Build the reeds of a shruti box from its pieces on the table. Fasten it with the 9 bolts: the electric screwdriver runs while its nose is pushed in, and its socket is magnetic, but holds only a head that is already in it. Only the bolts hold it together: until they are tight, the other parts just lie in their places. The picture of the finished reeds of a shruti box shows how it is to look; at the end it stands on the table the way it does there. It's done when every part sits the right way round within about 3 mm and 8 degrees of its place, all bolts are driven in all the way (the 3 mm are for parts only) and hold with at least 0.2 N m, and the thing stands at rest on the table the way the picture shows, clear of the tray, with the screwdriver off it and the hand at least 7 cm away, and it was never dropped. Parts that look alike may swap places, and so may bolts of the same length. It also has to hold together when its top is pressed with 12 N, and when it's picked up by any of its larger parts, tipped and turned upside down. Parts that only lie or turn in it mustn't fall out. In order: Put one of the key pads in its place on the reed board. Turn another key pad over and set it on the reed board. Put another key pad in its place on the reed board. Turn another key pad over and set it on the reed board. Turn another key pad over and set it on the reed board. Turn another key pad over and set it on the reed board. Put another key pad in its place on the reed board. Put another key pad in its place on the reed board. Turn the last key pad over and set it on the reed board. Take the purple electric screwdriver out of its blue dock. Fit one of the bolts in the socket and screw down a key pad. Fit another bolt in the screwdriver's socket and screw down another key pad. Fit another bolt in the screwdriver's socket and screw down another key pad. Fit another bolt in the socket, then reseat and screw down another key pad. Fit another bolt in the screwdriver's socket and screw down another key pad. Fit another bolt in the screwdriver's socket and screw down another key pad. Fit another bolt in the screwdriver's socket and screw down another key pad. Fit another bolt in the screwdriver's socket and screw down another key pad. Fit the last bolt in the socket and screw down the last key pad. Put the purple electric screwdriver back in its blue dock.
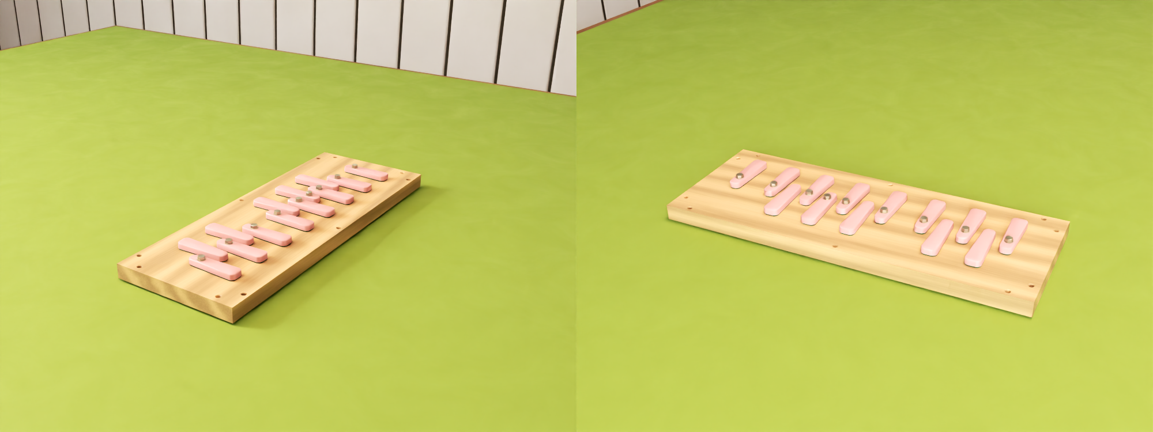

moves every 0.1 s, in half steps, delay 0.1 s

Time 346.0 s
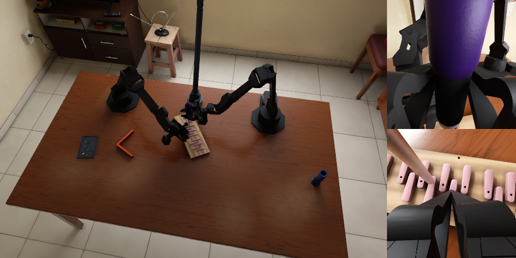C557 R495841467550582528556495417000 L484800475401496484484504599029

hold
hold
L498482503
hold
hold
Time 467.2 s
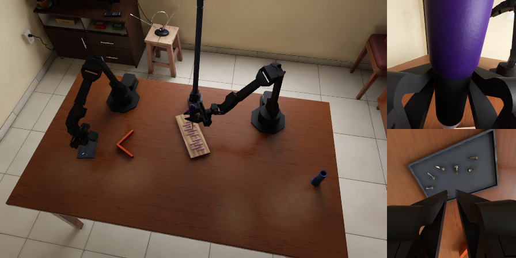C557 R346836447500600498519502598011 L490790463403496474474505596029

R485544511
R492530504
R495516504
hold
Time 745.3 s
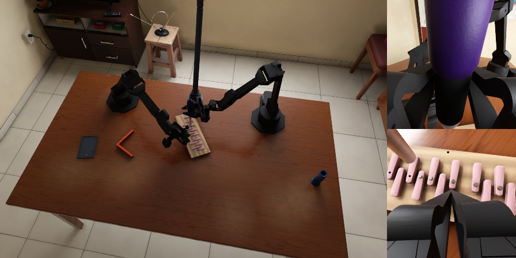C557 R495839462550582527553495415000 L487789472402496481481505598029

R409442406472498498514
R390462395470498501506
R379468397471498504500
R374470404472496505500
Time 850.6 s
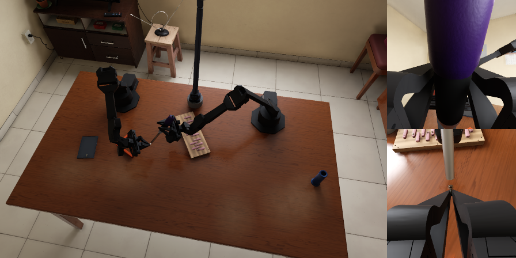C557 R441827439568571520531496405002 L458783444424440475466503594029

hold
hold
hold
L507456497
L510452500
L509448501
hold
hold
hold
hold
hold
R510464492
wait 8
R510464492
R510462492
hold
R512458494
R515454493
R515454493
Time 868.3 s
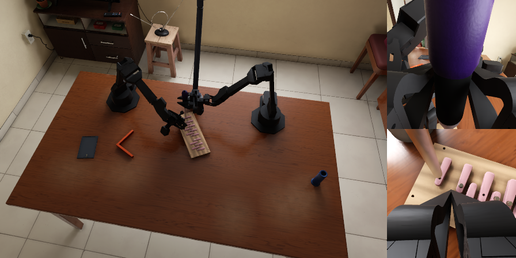C557 R488842489543582537570496429000 L479798497400496500500505600029

hold
hold
hold
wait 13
L498478506
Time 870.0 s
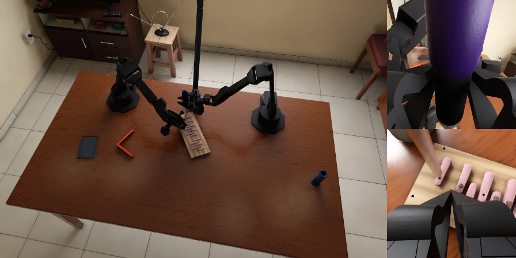C557 R488842489543582537570496429000 L479798497400496500500505600029

hold
L500480507
L501480506
L501482506
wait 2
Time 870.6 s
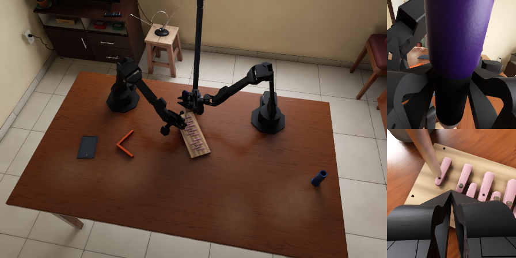C557 R488842489543582537570496429000 L479798498400495500500505600029

hold
L499480504
hold
hold
hold
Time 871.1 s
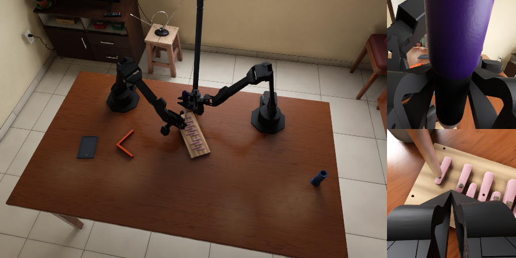C557 R488842489543582537570496429000 L479799498400496500500505600029

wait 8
L499480504
hold
L498482506
L498484506
L498484506
L498484506
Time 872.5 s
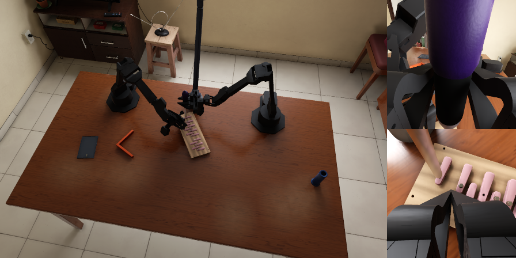C557 R488842489543582537570496429000 L479800498400496500500505600029

L499486504
hold
L499484504
hold
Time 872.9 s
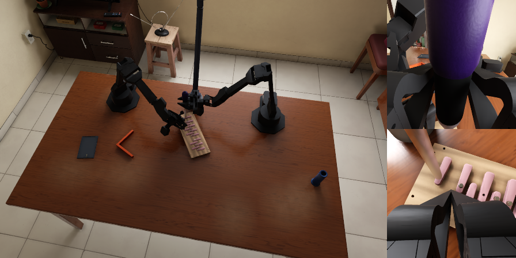C557 R488842489543582537570496429000 L479800498400495500500505600029

hold
hold
hold
hold
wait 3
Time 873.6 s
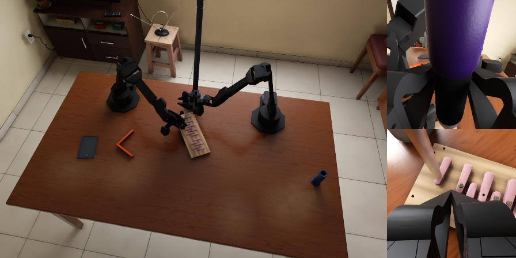C557 R488842489543582537570496429000 L479800498400495500500505600029

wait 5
R505500503 L499488504
L499492504499500502500
R504502505 L502502504498500499500
R502504504 L502514504499500497500
R502506504499498502500 L502520504499502494500
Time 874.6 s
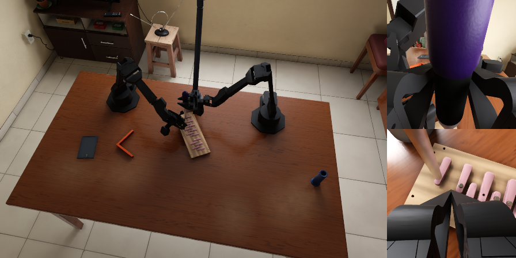C557 R488842489543582537570496429000 L479801498400495500500505600029

L502526504500502493500
L503526502
L503526502500500493500
hold
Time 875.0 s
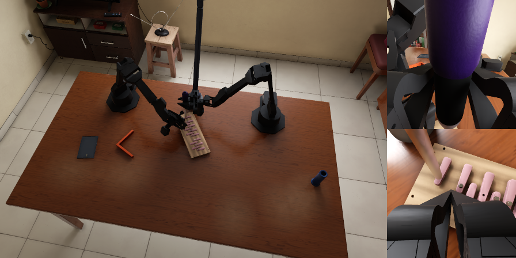C557 R488842489543582537570496429000 L479801498400496500500505600029

hold
hold
hold
hold
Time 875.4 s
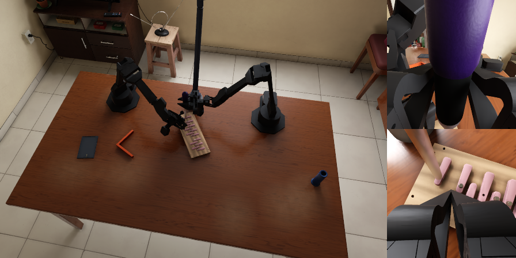C557 R488842489543582537570496429000 L479802498400495500500505600029

L502524504
hold
L504524505
hold
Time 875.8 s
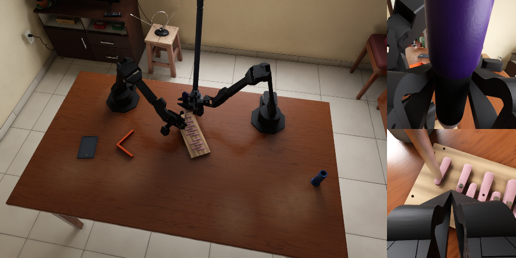C557 R488842489543582537570496429000 L479802498400495500500505600029

hold
L504524505
hold
hold
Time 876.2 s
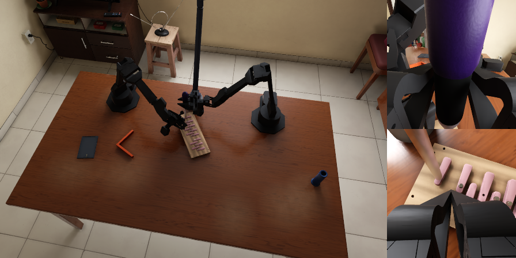C557 R488842489543582537570496429000 L479802498400496500500505600029

L504524505
hold
hold
L504524505
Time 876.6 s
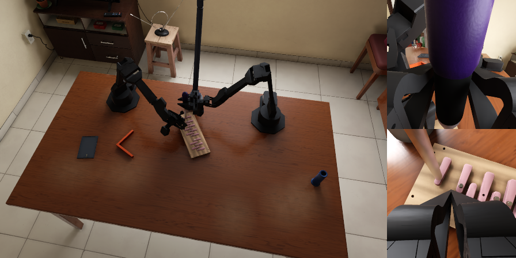C557 R488842489543582537570496429000 L479802498400496500500505600029

hold
hold
hold
hold
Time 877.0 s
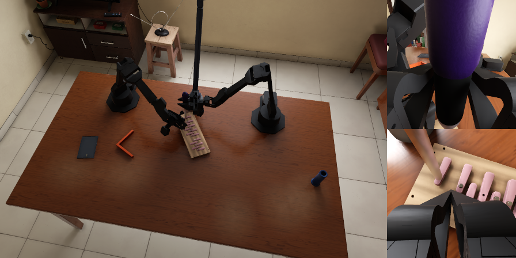C557 R488842489543582537570496429000 L479802498400496500500505600029

hold
hold
hold
L504524505
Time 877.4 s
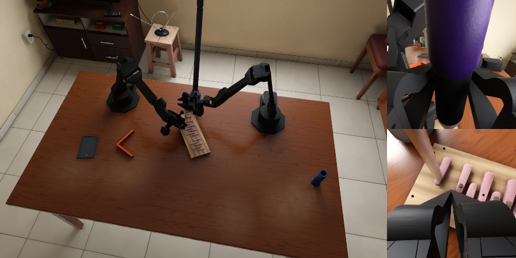C557 R488842489543582537570496429000 L479802498400496500500505600029

hold
hold
hold
hold
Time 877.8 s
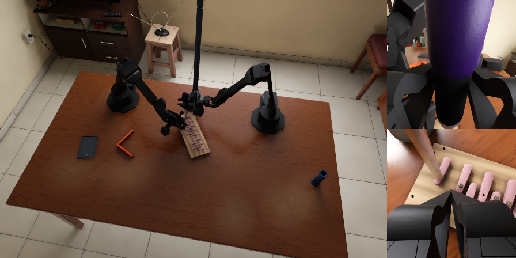C557 R488842489543582537570496429000 L479802498400496500500505600029

hold
hold
hold
L504524505
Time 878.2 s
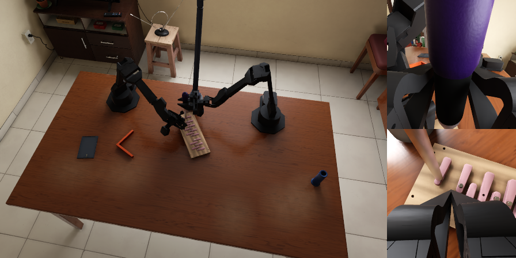C557 R488842489543582537570496429000 L479802498400496500500505600029

hold
L505524503
hold
hold
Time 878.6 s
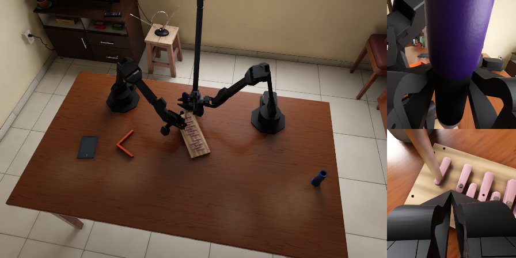C557 R488842489543582537570496429000 L479803498400496500500505600029

hold
hold
hold
hold
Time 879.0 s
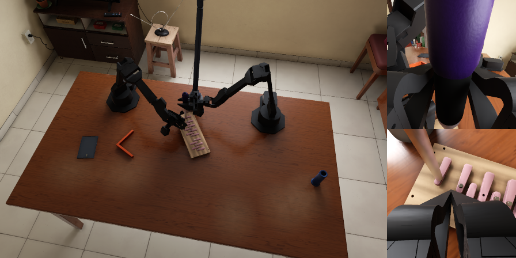C557 R488842489543582537570496429000 L479803498400496500500505600029

hold
hold
hold
L502508504501502496500
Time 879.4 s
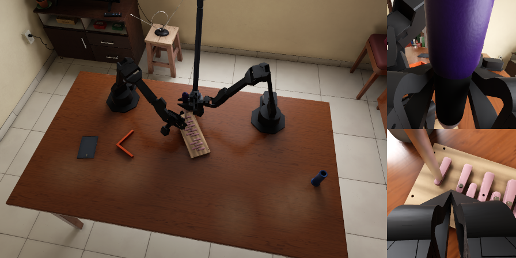C557 R488842489543582537570496429000 L479803498400496500500505600029

L498466503499500504500
L494430501501500513500
L495414497
L498404496
